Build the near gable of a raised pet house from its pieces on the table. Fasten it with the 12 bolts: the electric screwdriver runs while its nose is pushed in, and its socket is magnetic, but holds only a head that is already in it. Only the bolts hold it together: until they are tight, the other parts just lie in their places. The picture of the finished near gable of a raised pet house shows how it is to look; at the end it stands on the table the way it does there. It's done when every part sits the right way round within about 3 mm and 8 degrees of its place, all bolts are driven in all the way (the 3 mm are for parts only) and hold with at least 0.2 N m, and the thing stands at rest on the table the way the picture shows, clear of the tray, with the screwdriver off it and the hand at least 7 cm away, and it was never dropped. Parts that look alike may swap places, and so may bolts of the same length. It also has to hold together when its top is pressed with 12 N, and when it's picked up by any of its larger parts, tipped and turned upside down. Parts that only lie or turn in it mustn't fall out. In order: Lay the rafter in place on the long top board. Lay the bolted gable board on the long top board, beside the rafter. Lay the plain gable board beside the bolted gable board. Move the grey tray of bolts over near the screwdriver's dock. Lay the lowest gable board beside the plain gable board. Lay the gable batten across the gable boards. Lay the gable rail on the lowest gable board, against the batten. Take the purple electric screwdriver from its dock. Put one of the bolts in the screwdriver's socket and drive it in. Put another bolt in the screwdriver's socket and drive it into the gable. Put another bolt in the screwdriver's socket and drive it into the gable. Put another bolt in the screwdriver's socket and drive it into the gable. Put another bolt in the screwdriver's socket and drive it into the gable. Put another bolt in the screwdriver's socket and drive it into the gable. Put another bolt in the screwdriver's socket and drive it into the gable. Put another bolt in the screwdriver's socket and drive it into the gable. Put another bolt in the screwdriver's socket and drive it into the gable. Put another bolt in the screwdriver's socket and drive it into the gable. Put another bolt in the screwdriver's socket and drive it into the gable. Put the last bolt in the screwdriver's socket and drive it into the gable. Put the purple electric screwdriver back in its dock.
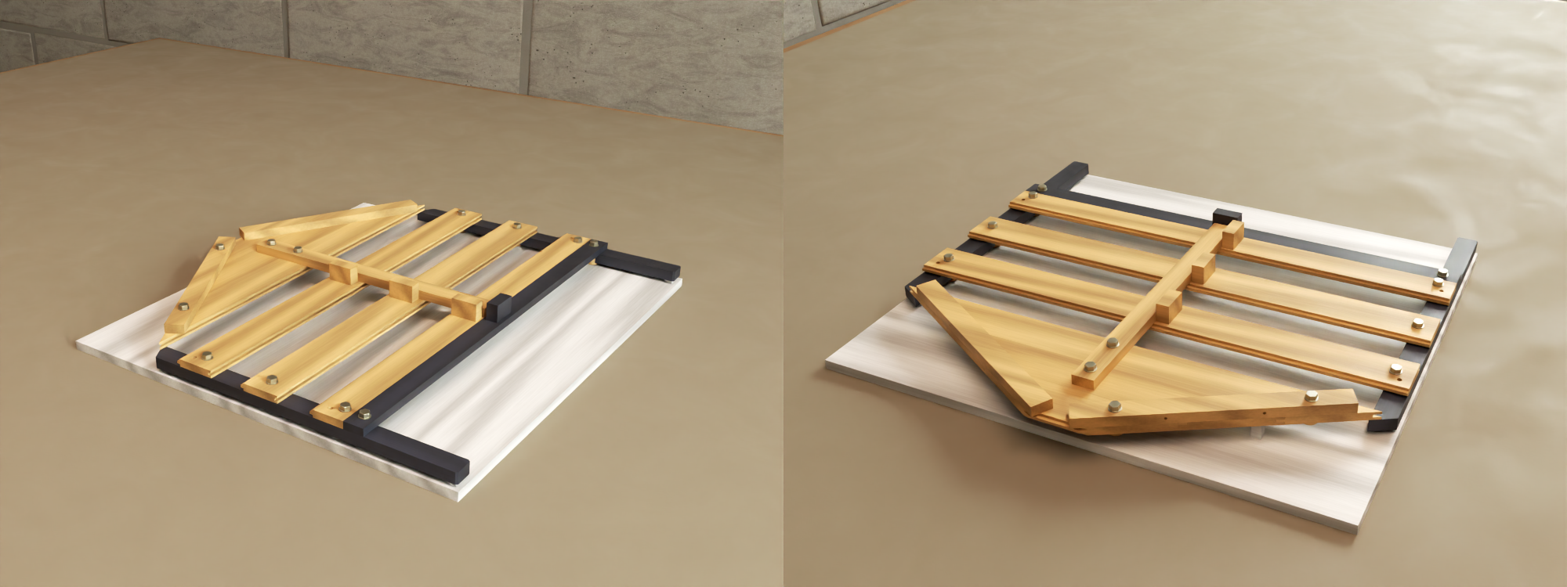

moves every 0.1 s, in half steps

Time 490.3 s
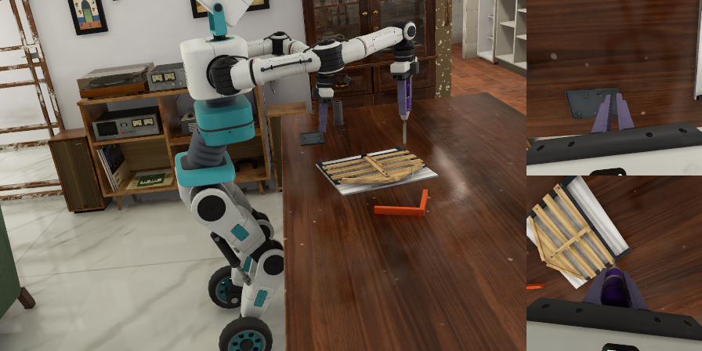C522 R603626666500600499554501584036e539564628 L536652728488599500497500400012e505572790

L497508503497590482500
L496514502496576486500
R500496503500498500500 L497522500495554491500
L497530500497530495500
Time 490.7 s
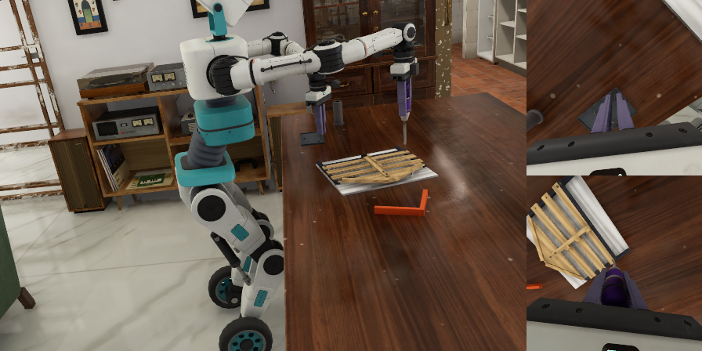C522 R603626666500600499554501584036e539564628 L536655728500600501443500418012e503572793

R499498502 L499528502498512499500
hold
L500504500
hold
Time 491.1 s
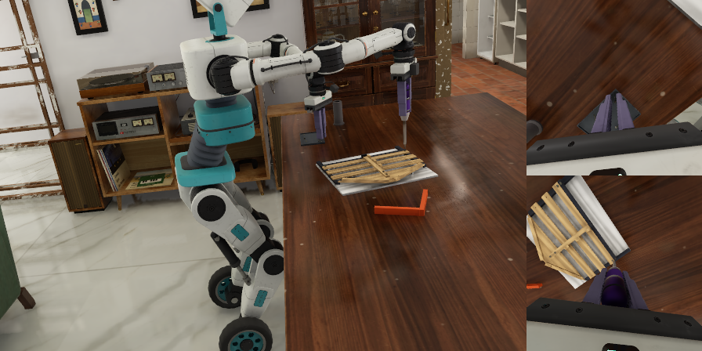C522 R603626666500600499554501584036e539564628 L536659728500600500439500421012e503574793

hold
hold
hold
hold
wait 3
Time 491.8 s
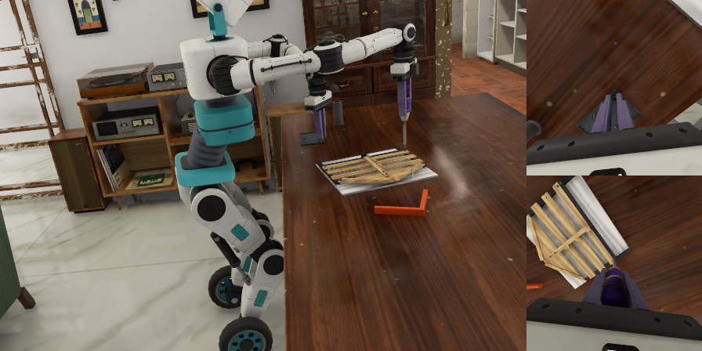C522 R603626666500600499554501584036e539564628 L536659728500600500439500421012e503574793

hold
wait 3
R497500503
R495502506
R492504506
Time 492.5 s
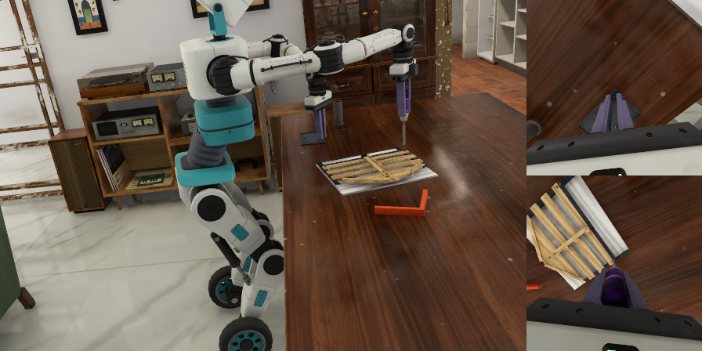C522 R602627667500600499553501585036e539565628 L536659728500600500439500421012e503574793

R495504503
R499506502
R500506500
R499504502
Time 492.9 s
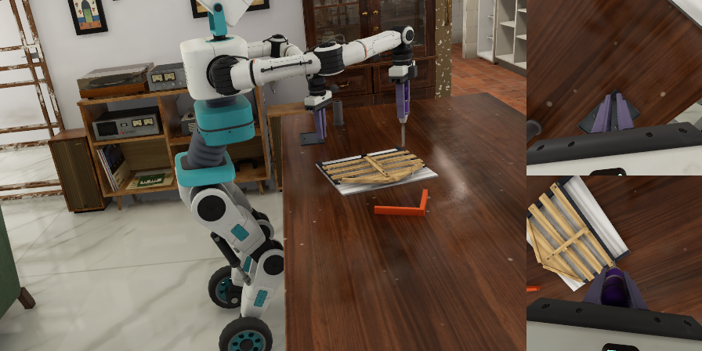C522 R602629668500600499554501584036e539566627 L536659728500600500439500421012e503574793

R500502500
R500504500
R500504500
R498502499
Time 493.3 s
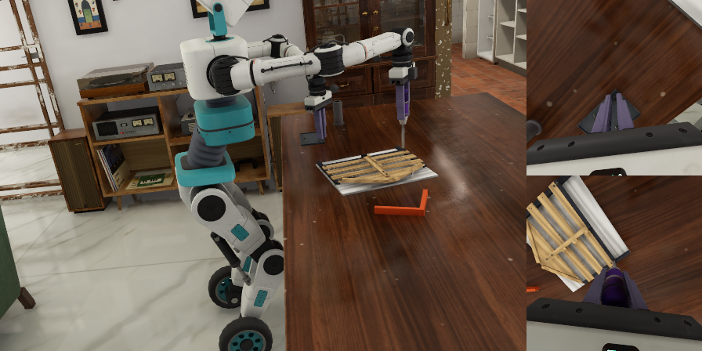C522 R602630668500600499553501584036e539566627 L536659728500600500439500421012e503574793

R498500499
R500502500
R500502500
R500504500
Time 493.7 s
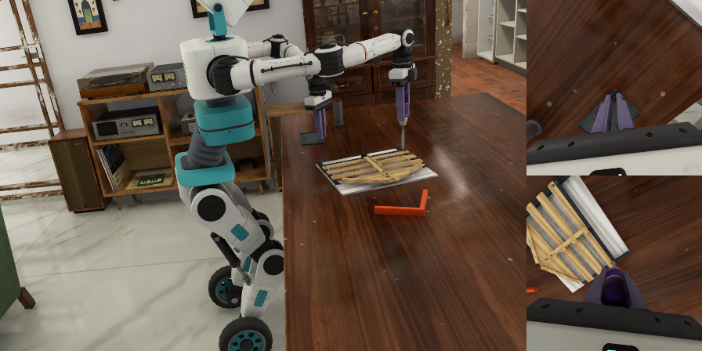C522 R602631668500600499553501584036e539567627 L536659728500600500439500421012e503574793

R500504500
R500498500
hold
hold
hold
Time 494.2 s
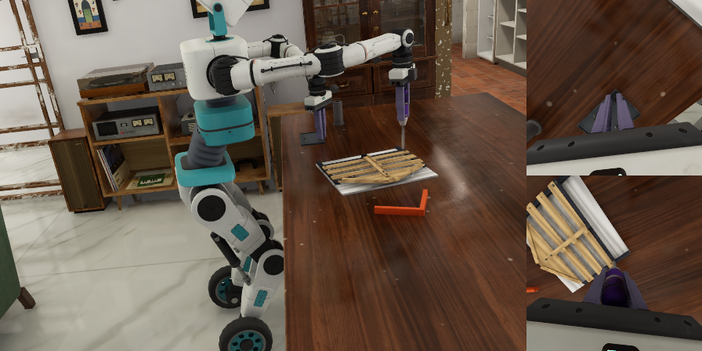C522 R602631668500600499554501584036e539567627 L536659728500600500439500421012e503574793

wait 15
R499500502
hold
R499500502
hold
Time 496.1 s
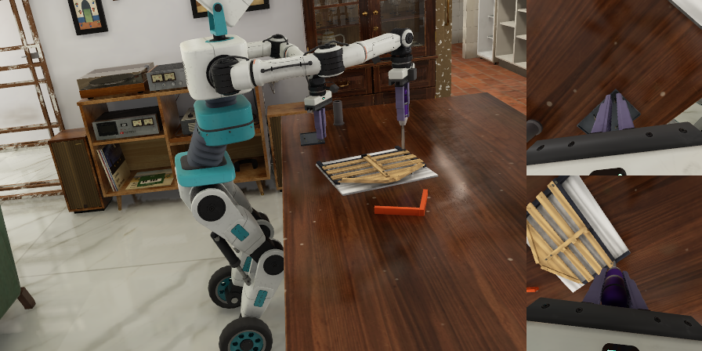C522 R602631668500600499554501584036e539567627 L536659728500600500439500421012e503574793

R498500499
R500500497
R501500496
R501500496
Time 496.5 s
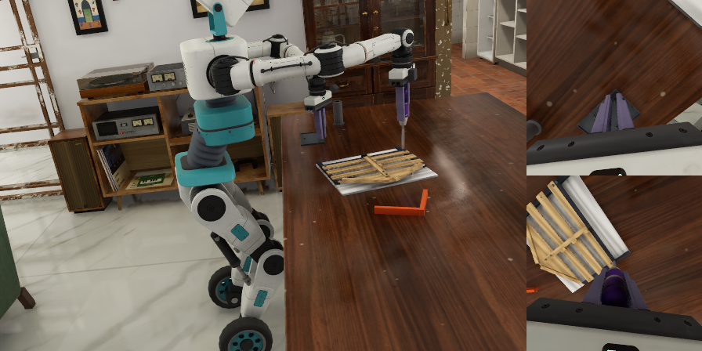C522 R602631668500600500553500585036e539567627 L536659728500600500439500421012e503574793

hold
R500502500
R500500503
R500500503
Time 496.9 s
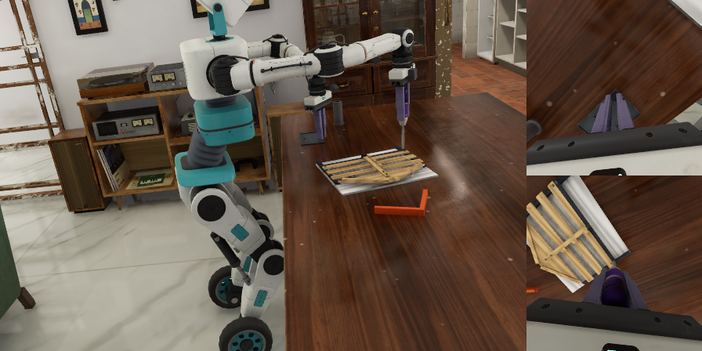C522 R602631668500600499554501584036e539567627 L536659728500600500439500421012e503574793

R500500500
hold
hold
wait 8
R499500502
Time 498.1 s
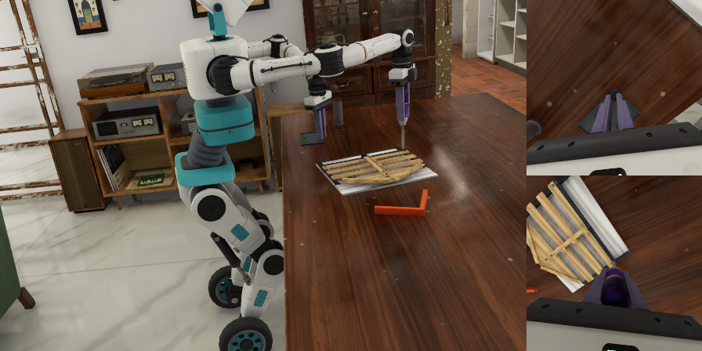C522 R602631668500600499554501584036e539567627 L536659728500600500439500421012e503574793

hold
R499500502
R500500500
R500500497
R501500493
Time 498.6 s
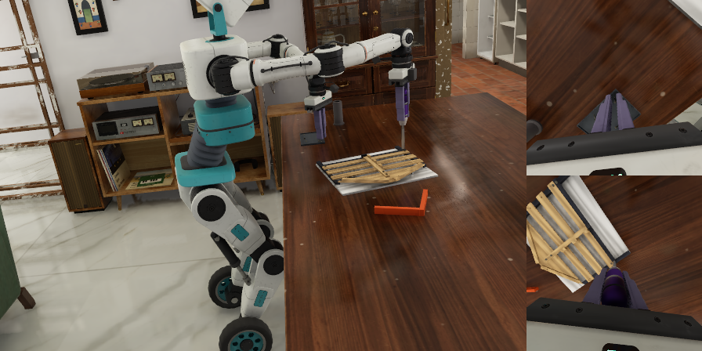C522 R602631668500600499553501585036e539567627 L536659728500600500439500421012e503574793

R501500493
R501500496
R502500501
R500500503
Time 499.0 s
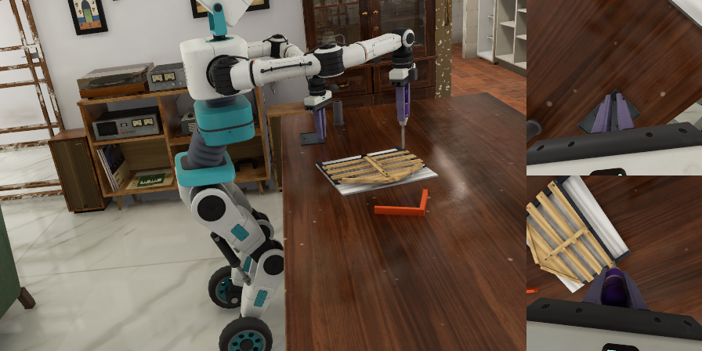C522 R602631667500600500554500584036e539567627 L536659728500600500439500421012e503574793

R499500504
hold
R501500498
hold
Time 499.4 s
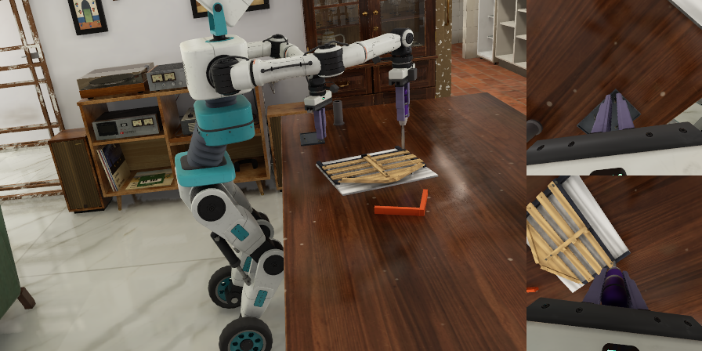C522 R602631668500600499553501585036e539567627 L536659728500600500439500421012e503574793

hold
hold
hold
Re501508498
hold
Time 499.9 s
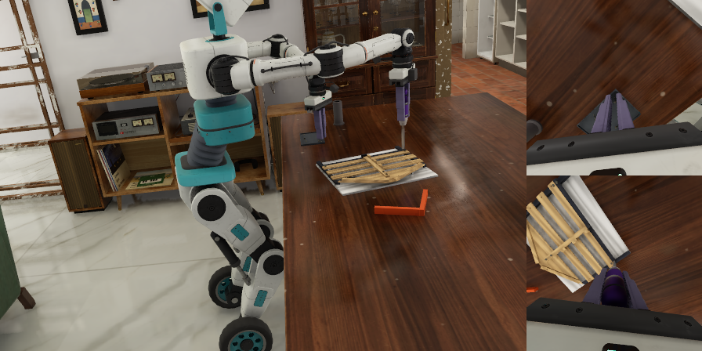C522 R602631668500600499553501585036e539568627 L536659728500600500439500421012e503574793

hold
R500500500
hold
hold
hold
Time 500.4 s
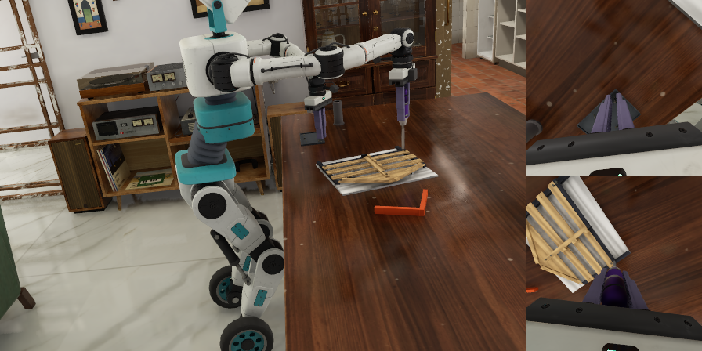C522 R602631668500600499553501584036e539568627 L536659728500600500439500421012e503573793

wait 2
L499500502
R498504499 L492502506500502500500
R498506499 L487504510500504500500
R500510500 L484506510
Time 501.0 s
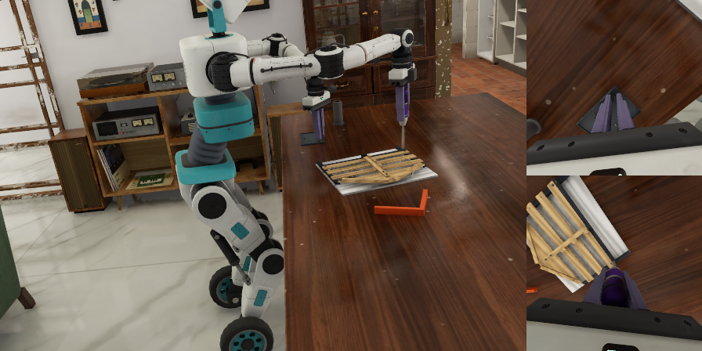C522 R602631668500600499554500584036e539568627 L533659730500600500438500422012e502573795

R500512500 L488508508
L492508506
R500510500 L496508505
L499508502
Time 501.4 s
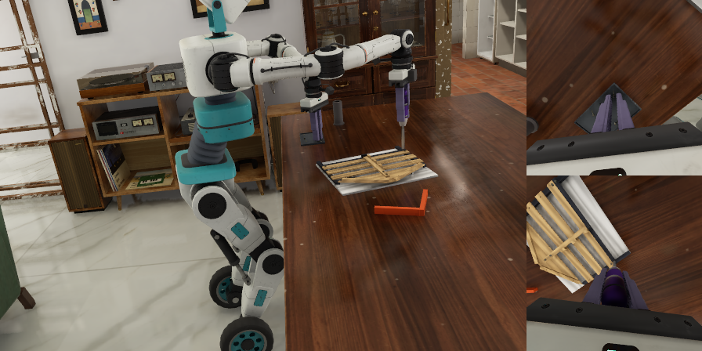C522 R602631668500600499554501584036e539568627 L532661731500600500438500422012e501574796

L500508500
L501508498
L501508498
L501508498
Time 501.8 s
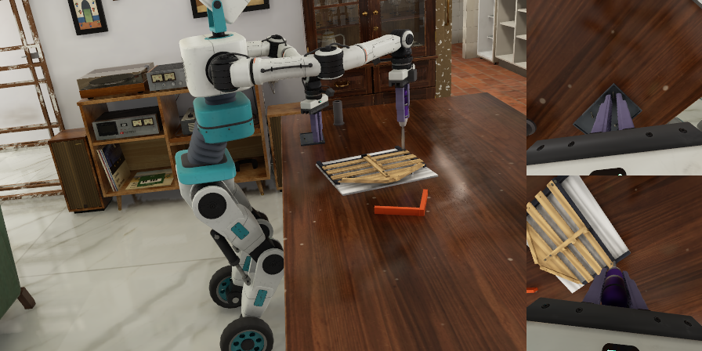C522 R602631668500600499554501584036e539568627 L532663731500600500438500422012e501575796

R500510500
L500502500
L500502500500500500495
hold
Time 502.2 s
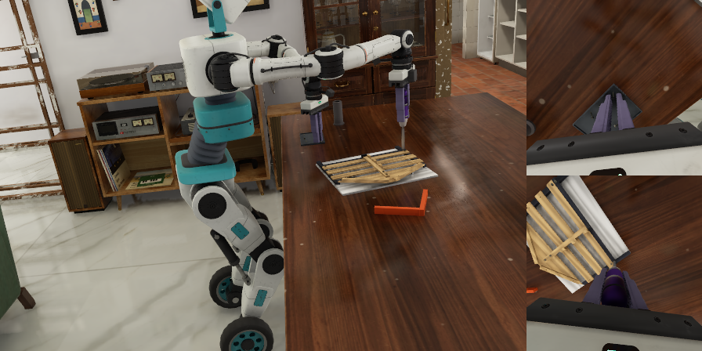C522 R602632668500600499554501584036e539568627 L532663731500600500438500422011e501575796

R500510500
hold
hold
R500510500 L500502500500500500497
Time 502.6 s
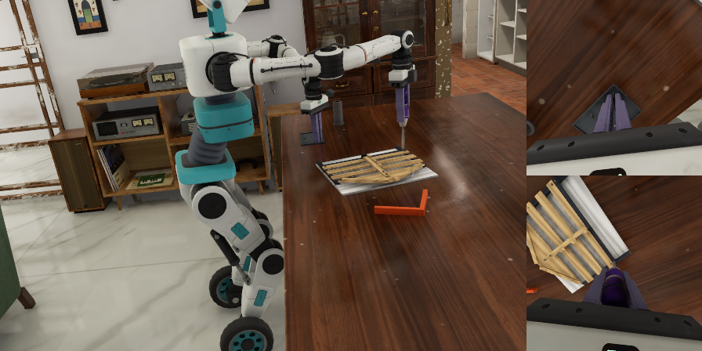C522 R602632668500600499554501584036e539568627 L532663731500600500438500422006e501575796

hold
R500510500
hold
hold
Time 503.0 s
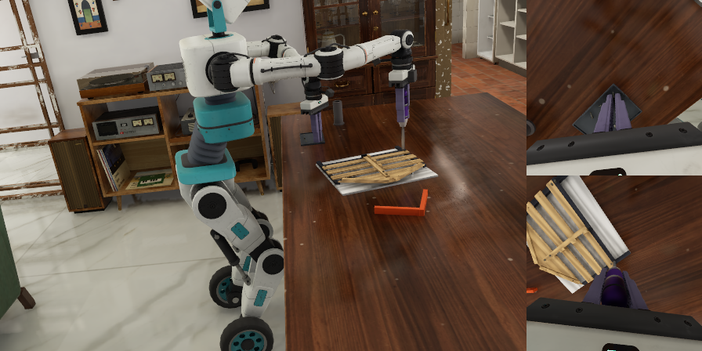C522 R602632668500600499553501584036e539568627 L532663731501600500438500422006e501575796

R500510500
L500500503
L497498503
L495498503
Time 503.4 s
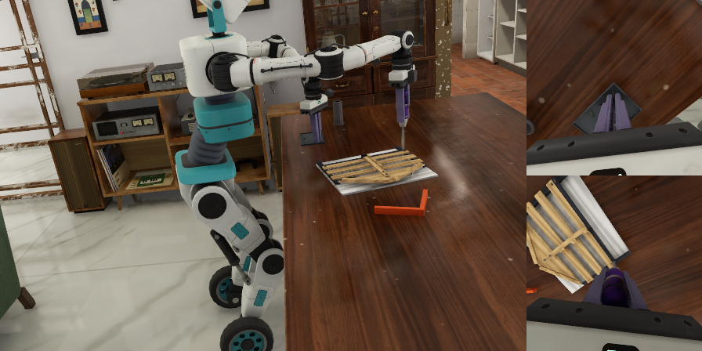C522 R602632668500600499554501584036e539568627 L531663731500600500438500422006e501575796

R500510500 L491498505
L488500508
L487500510
R500510500 L490500510
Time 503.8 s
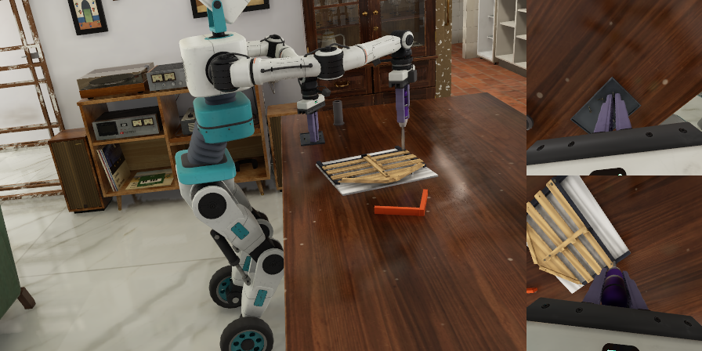C522 R602632668500600499553501584036e539569627 L528663733501600500438500422006e499575799

L492502506
L495502503
R500510500 L497502503500500500506
hold
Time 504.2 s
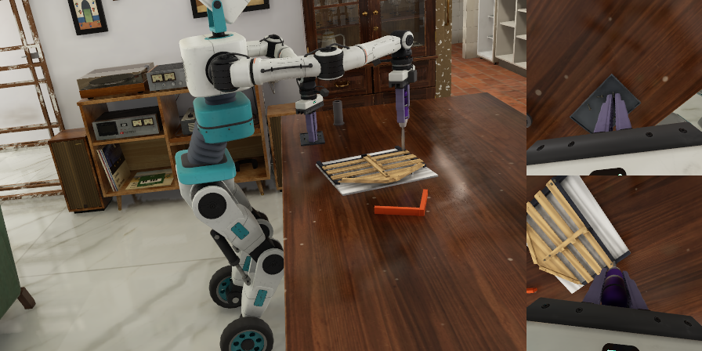C522 R602632668500600499554501584036e539569627 L527663734501600500438501422006e498575800

hold
hold
hold
hold
